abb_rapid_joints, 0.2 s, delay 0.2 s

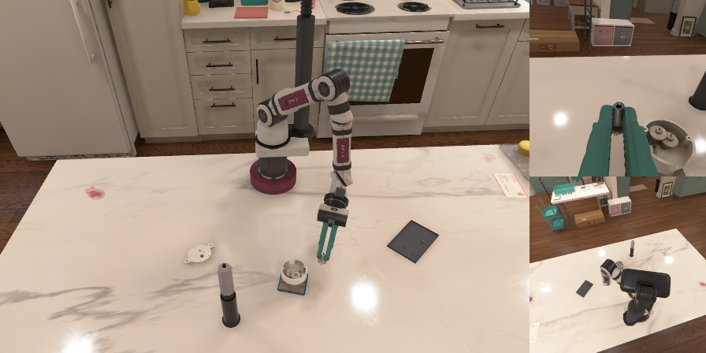R joints -39 47 126 -141 78 -32, 452 113 116, 88 -32 -34, -33 -94 4, 10. Camera 1133 -48 964, -77 1 -64, 3 100 -2
MoveAbsJ [-38.9,46.9,125.6,-140.8,78.5,-31.9], vmax, fine, tool0;
g_MoveTo 10.0;

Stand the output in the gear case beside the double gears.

MoveAbsJ [-37.3,47.2,126.2,-143.8,79.0,-29.5], vmax, fine, tool0;
g_MoveTo 0.0;
